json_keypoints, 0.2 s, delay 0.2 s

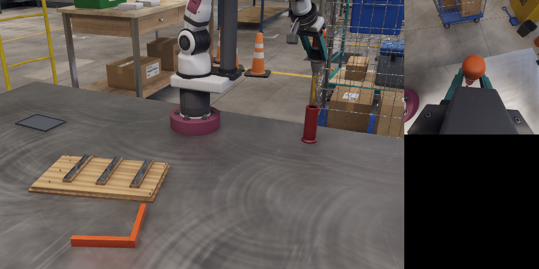R -39 376 1030, -58 19 -79, 31 95 0, 34. Camera 1176 582 1318, -82 -39 -41, -42 91 -1
{"arm": {"points": [31.1, 353.5, 1125.0, -47.4, 350.6, 1030.3, -30.5, 402.3, 1030.3]}}

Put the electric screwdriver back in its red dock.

{"arm": {"points": [31.0, 353.7, 1113.0, -42.3, 367.1, 1018.3, -36.0, 386.3, 1018.4]}}
